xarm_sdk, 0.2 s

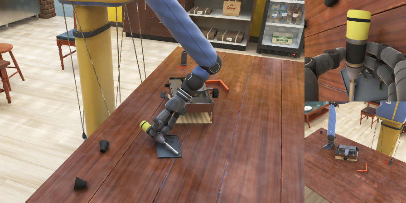R 539 -688 55, -44 -51 -73, 10 79 -61, 31, tips 0 -27 176, 15 27 178, -15 26 178. Base. Camera 870 -1639 757, -30 82 -48, 94 35 1
arm.set_servo_cartesian([539.5, -688.0, 54.8, -140.3, -17.5, 159.1])
arm.set_gripper_position(172)
arm.move_thumb(0.0, -26.8, 176.3)
arm.move_index(15.2, 26.7, 178.0)
arm.move_middle(-15.2, 26.2, 177.9)
base.move(0.0, 0.0, 0.0)

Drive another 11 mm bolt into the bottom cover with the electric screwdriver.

arm.set_servo_cartesian([536.7, -685.0, 62.2, -140.2, -17.8, 158.6])
arm.set_gripper_position(89)
arm.move_thumb(0.0, -5.8, 168.3)
arm.move_index(15.2, 8.8, 172.0)
arm.move_middle(-15.2, 9.9, 172.7)
base.move(-0.1, 0.0, 0.0)
